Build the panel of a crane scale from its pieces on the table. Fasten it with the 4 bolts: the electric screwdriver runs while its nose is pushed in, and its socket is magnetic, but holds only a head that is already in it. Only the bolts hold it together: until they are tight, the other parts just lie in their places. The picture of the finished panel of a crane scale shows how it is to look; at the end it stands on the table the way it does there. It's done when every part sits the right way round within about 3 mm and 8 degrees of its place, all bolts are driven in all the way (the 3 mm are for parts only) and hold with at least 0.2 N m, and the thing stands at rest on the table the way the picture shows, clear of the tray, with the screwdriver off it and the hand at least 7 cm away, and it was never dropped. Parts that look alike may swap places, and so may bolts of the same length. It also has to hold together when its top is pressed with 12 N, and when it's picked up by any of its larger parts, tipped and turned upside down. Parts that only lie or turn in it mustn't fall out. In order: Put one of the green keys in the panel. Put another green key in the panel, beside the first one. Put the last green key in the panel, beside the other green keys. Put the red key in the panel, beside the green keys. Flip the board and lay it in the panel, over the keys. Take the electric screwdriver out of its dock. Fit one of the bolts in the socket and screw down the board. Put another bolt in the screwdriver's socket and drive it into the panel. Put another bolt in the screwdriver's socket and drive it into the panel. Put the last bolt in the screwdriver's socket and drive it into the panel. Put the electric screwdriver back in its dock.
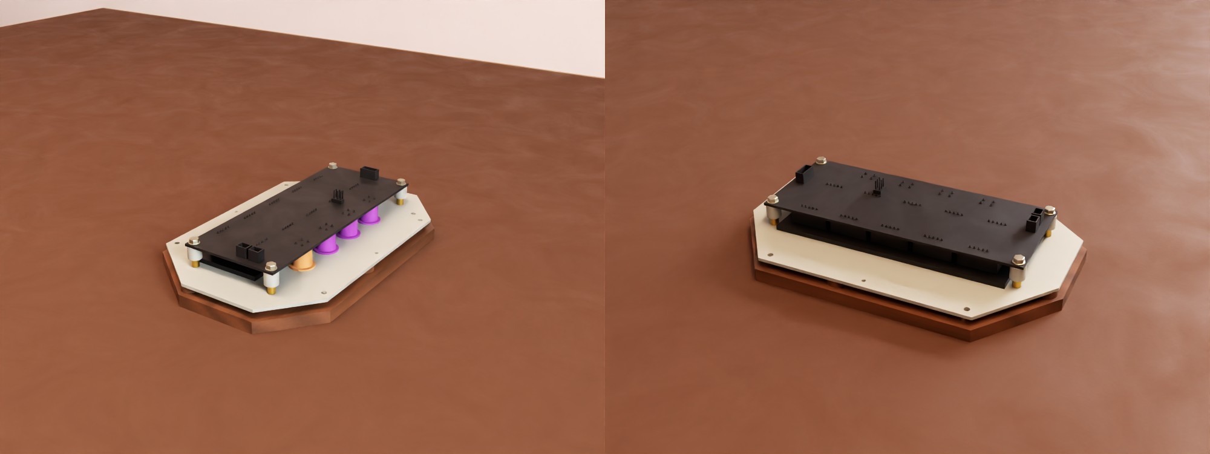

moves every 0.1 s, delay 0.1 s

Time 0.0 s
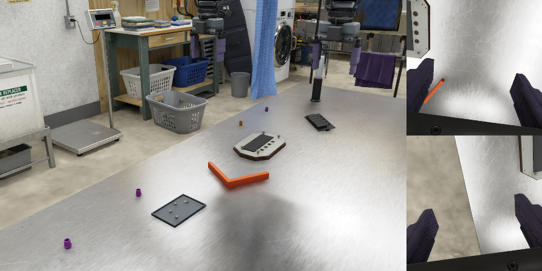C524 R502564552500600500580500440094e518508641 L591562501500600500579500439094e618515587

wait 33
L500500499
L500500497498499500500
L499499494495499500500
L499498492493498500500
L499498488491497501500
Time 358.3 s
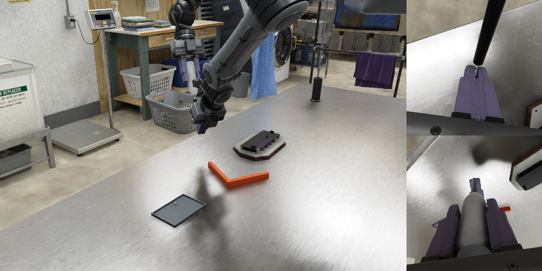C524 R490579537516590460595498533031e542484597 L497615519477580556593500537002e532512425

R501499500502516492500 L501500501
R500499500502516493500
R500499500502516493500
R501500500502516492500
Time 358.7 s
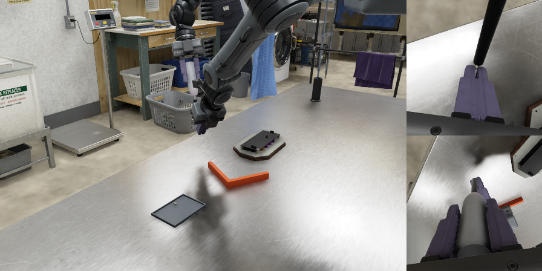C524 R490579537516590460599485505031e542486597 L497615520477580556593500537002e532512425

R501500499502516492500 L500500500
R500500499501512495500
R500499500499501500500
R500499500498493503500 L499498501
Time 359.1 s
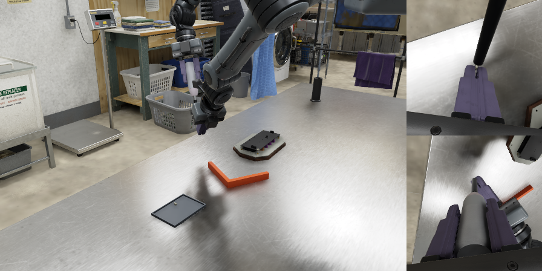C524 R490580537516590460598481495031e542488598 L497615520477580556593500537002e532512425

hold
hold
R500500499499499500500 L500499501
hold
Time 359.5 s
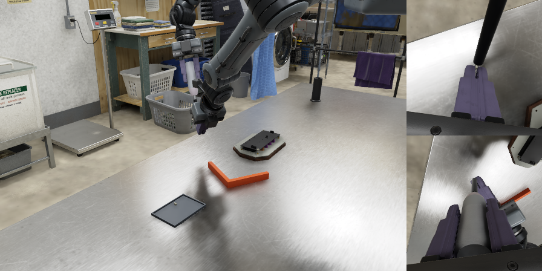C524 R490579537516590460598482498031e542487598 L497615519477580556593500537002e532512425

hold
hold
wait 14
L500504499
L501509497
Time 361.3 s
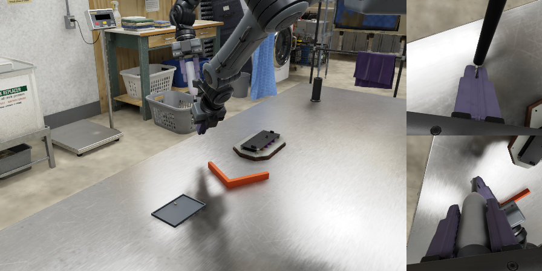C524 R490580537516590460598482498031e542487598 L497616519477580556593500537002e533512425

R500500500 L502512495
L502512495
L501508497
L501504498
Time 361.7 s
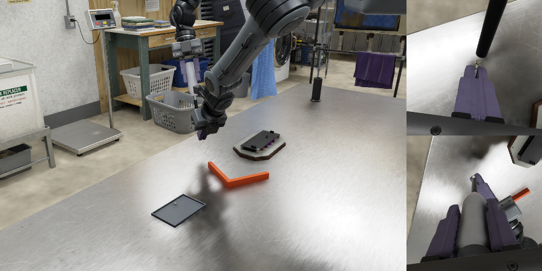C524 R490580537516590459598482498031e542488598 L498620518477580556593500537002e534515425

hold
hold
hold
hold
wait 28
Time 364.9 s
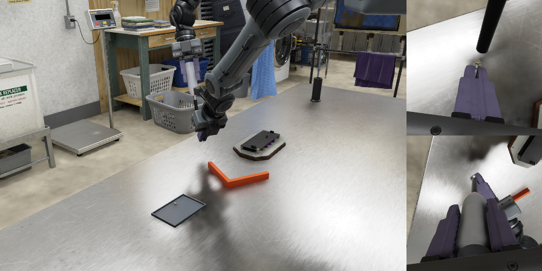C524 R490580537516590459598482498031e542488598 L498621517477580556593500537002e534515425

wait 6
L499498501
L499491503
L498487504
L498491502
L499496501
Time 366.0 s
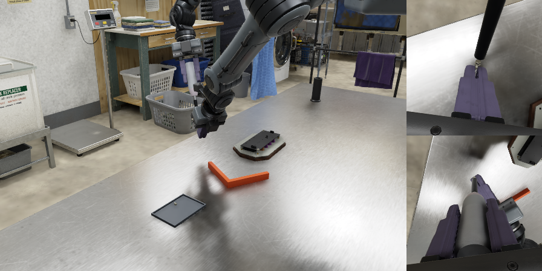C524 R490580537516590459598482498031e542488598 L497617519477580556593501537002e533513425

hold
hold
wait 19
L500499500
L500498500
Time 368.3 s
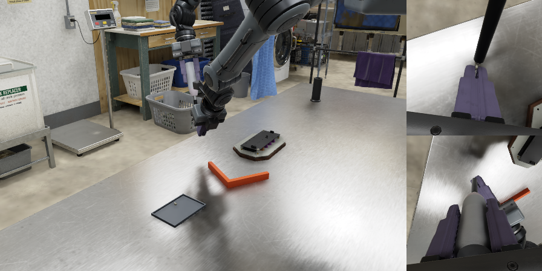C524 R490580537516590459598482498031e542488598 L497616519477580556593500537002e533513424

L499497501
L499497501
L500498501
R500499500499494503500 L500499501
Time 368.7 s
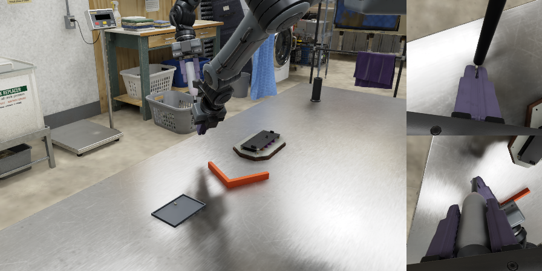C524 R490580537516590459598482500031e542488598 L497615519477580556593500537002e533512424

R500499500498487506500
R499499500498484507500 L500499501
R499500500497484507500
R499500500497484508500
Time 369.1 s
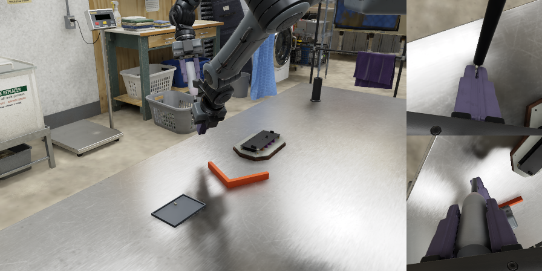C524 R490580537516590459597493524031e542486597 L497615519477580556593500537002e533512424

R499500500497484508500 L499500501
R499498500498484507500
R499498499497484507500 L499500499
R499499500497483508500
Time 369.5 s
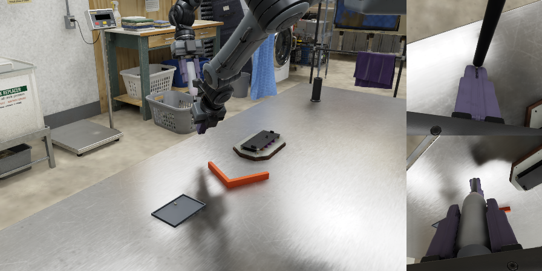C524 R490579537516590460590504544031e542484596 L497615519477580556593500537001e533512424

R500499501497483508500 L500499499
R500499501498484507500
R499499501498484507500 L500499499
R499500500498484507500 L501500499
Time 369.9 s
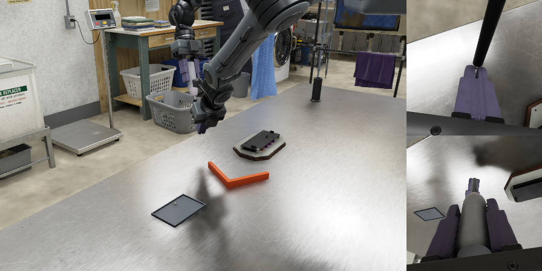C524 R490579537516590459574516565031e542482596 L497615519477580556593500537002e533512424

R499500500498484507500 L501500500
R499499500498484508500
R499499500498484508500
R499499500498484508500
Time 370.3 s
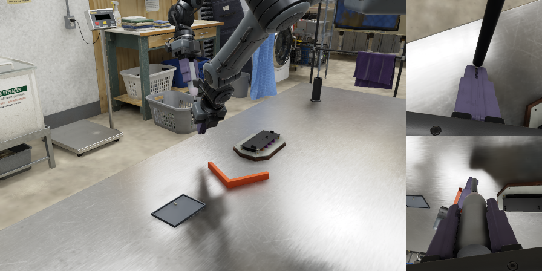C524 R490579537516590459554526580031e542480595 L497615519477580556593500537002e533512424

R500500500498485507500 L500500500
R500500500500495503500
R499499501501506498500 L499498500
R499499501501507497500
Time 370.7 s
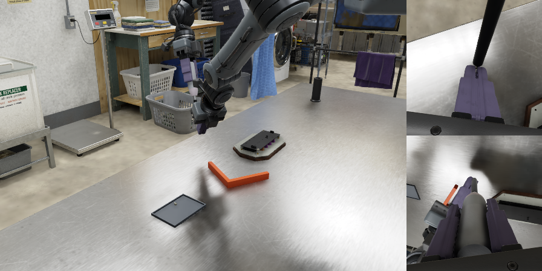C524 R490579537516590459546530584031e542480595 L497615519477580556593500537002e533512424

hold
hold
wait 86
L500500501500500500515
L500500501500500500507
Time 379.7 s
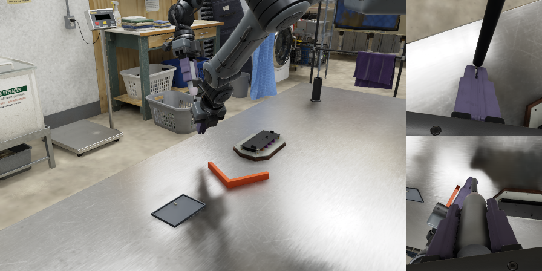C524 R490579537516590459548529583031e542480595 L497615519477580556593500537002e533512424

hold
hold
hold
hold
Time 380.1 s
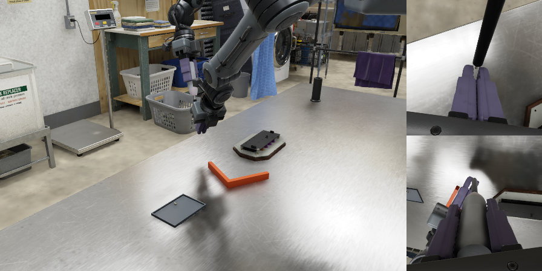C524 R490580537516590460548528583031e542480595 L497615520477580556593500537012e532512425

hold
hold
R500494502501500500500 L500505496500498498500
R502484505502500499500 L501513491501493495500
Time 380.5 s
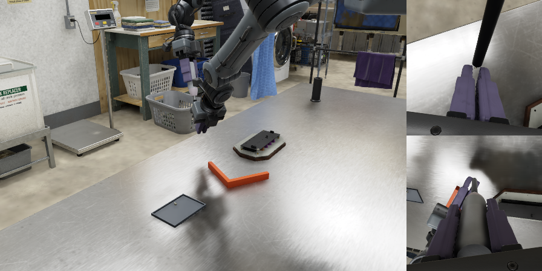C524 R490578537516591461548527583031e542479595 L497616518478580555592498539008e533512424

R510479501504499499500 L502517486501486490510
R524483491506499499500e503476501 L500514480501479484500
R534490482507499498500 L498510475501474481500
R538498479507499498500 L497506473500472481500
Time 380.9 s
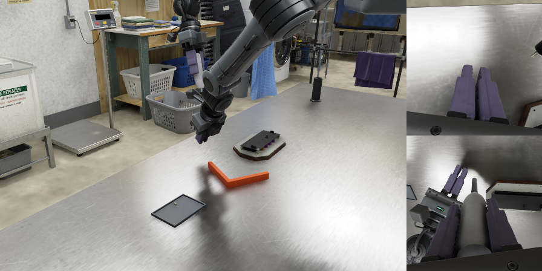C524 R501572533518594470548519586031e543470596 L497622509480584550571477567016e536516421

R538504478507499498500 L496503471500471481500
R537507479507499498500 L496501470500471482500
R534511479507499498500 L494499469500470483500
R530517481506499498500 L494498470500470483500
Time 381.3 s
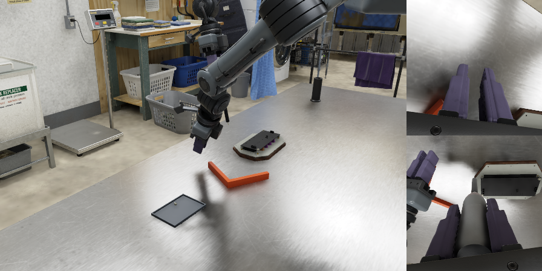C524 R517577524520596481547508588031e542470591 L495622496483589542526463589018e539516415

R523520484505499499500 L494498470499470483500e503496490
R514519491504499499500e497509484 L493498471499469484500
R506514497 L492497471499469485500
R502506499 L492497470498469486500
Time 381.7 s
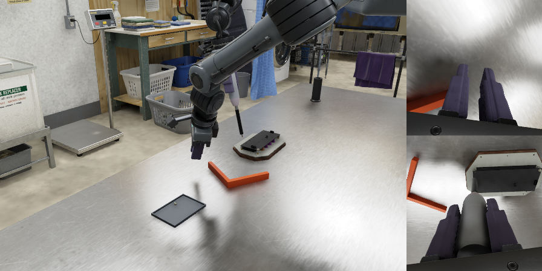C524 R523584520522597485546503589031e541474585 L493621484486593535479463591018e541516410

L492496470498469487500
L493496469498468487500
L493496469498468488500
R499500500 L493496470497468489500e502496497
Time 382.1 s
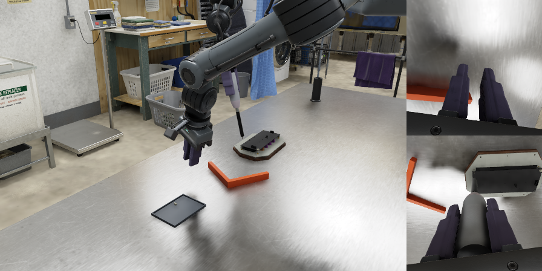C524 R523584520522596485546504589031e541474585 L489619468490596525428476565018e543515407

L494497470497467489500
L493497471497467490500
L494499471497467491500
L493498472496467492500
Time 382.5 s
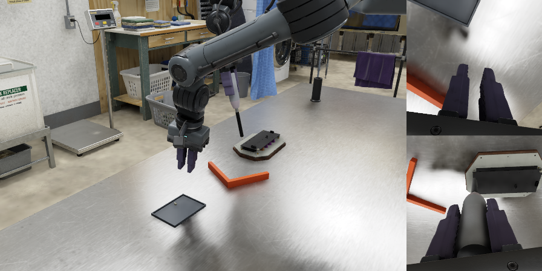C524 R523584520522597485546503589031e540474584 L487618455494598517403490522018e544515406

L493498473496467493500
L493499475496467493500
L494502475495466494500
R500499500 L495504477495466495500
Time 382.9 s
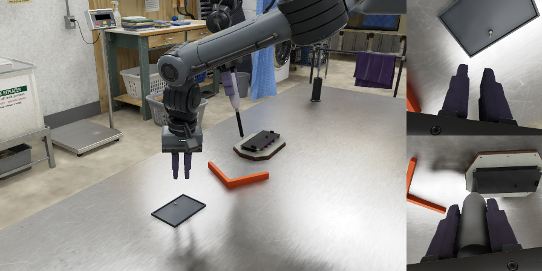C524 R523584520522597485546504589031e540474584 L485618445497600509403499477018e544516407

L496507480495467496500e495503509
L496511484495469496500
L496514490496475497500
L498517495497484499500
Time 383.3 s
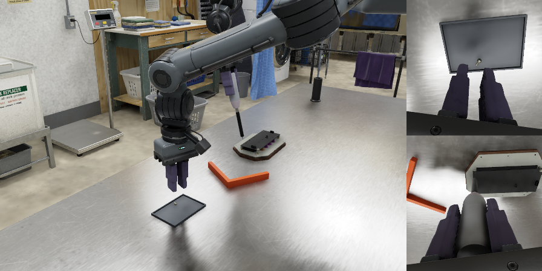C524 R523584520522597485546503589031e540474584 L483622438501600501423501436018e542518412

L500514497498493500500
L500507499499498500500
hold
L500500500
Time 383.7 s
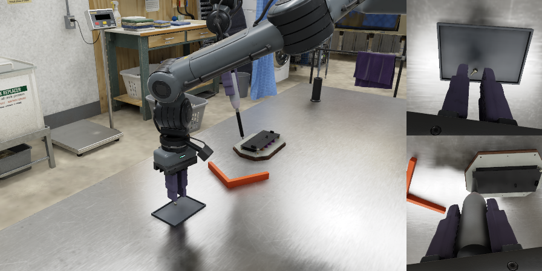C524 R523584520522597485546503589031e540474584 L483626438501600500428500431018e542521415

hold
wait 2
L499500500
hold
hold
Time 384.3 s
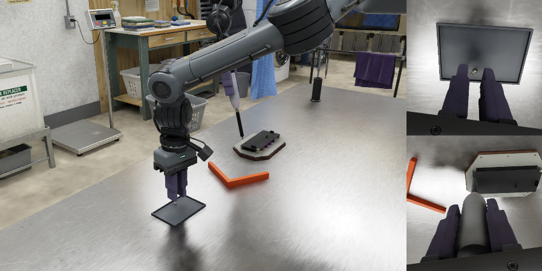C524 R523584520522597485546503589031e540474584 L483626437501600500427500431018e542521415

hold
hold
hold
hold
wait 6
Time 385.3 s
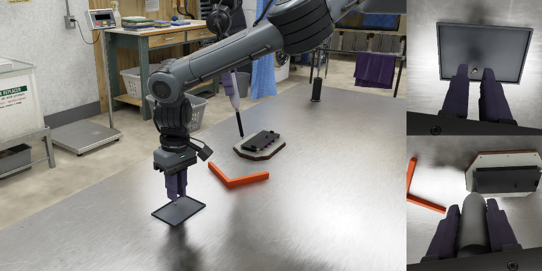C524 R523584520522597485546503589031e540474584 L483626438501600500427500431018e542521415

hold
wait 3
R500502500
R499508500
R499512500
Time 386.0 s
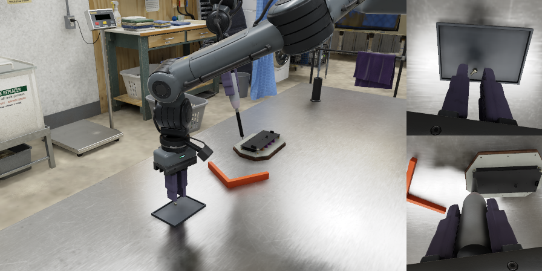C524 R523585520522596485546503589031e540475584 L483626438501600500427500431018e542521415

R499510500
R500507500
R500505500
R500503500
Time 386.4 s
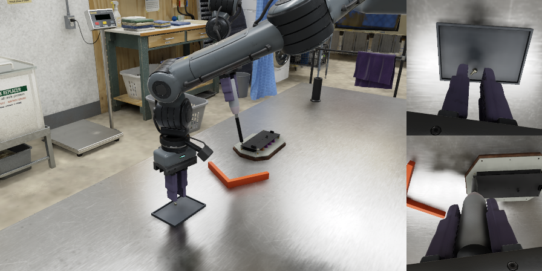C524 R523590520522596485546504589031e540478583 L483626438501600500427500431018e542521415

R499502500
R500502500501500501500
R502501499503501503500
R506500496505501506500
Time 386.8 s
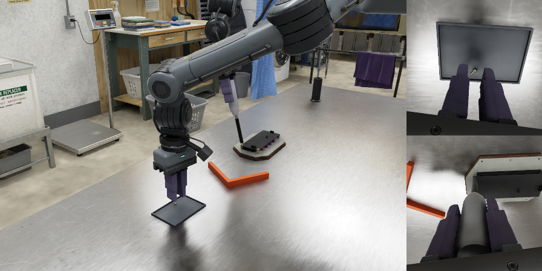C524 R523590520521597487546502589031e540478582 L483626438501600500427500431018e542521415

R512498491507500510500
R514496489508499512500
R514497488508500512500
R511498490507500510500
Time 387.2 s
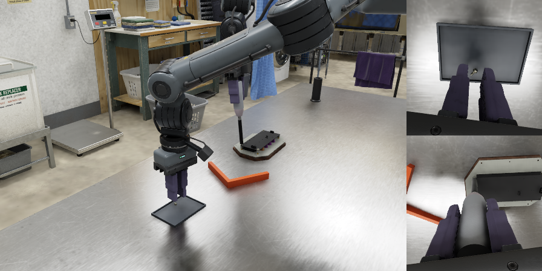C524 R529590516504600498546500589031e540474575 L483626438501600500427500431018e542521415

R506499495
hold
hold
hold
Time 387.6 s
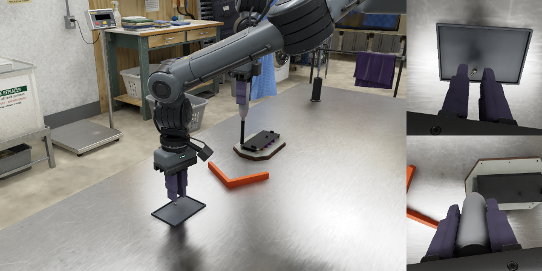C524 R530589514500600501546499589031e540474572 L483626438501600500427500431018e542521415

hold
hold
hold
hold
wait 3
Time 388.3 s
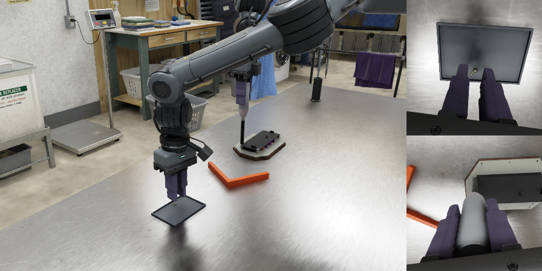C524 R530590514500600501546499589031e540474572 L483626438501600500427500431018e542521415

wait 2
R500500499
R500502499
R500502500
R500503500
R501505500
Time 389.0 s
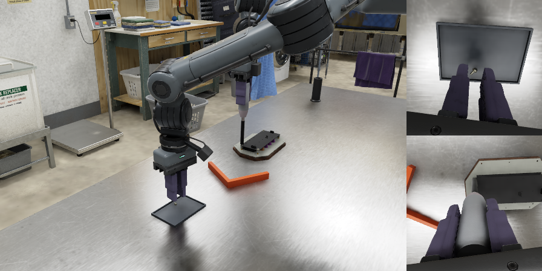C524 R530590514500600501546499589031e540474572 L483626438501600500427500431018e542521415

R501505500
R500505500
R500505500
R501505500
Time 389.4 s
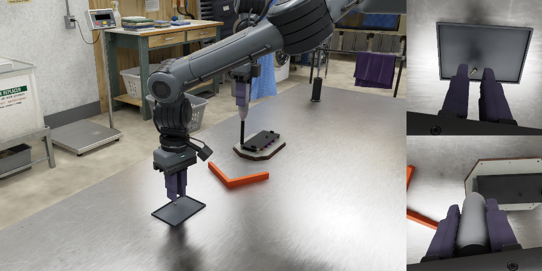C524 R530591514500600501545499589031e540475571 L483626438501600500427500431018e542521415

hold
R501505499
hold
R501505500
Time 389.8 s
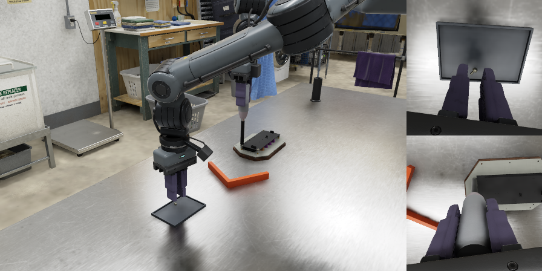C524 R530591514500600501546499589031e540475571 L483626438501600500427500431018e542521415

hold
hold
hold
hold
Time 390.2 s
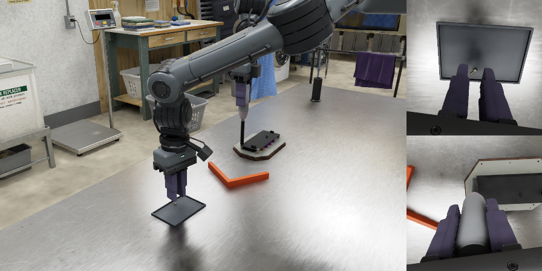C524 R530591514500600501545499589031e540475571 L483626438501600500427500431018e542521415

hold
hold
hold
R501505499
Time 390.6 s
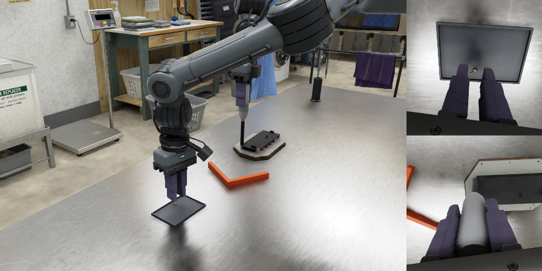C524 R530591514500600501545499589031e540475571 L483626438501600500427500431018e542521415

hold
hold
hold
hold
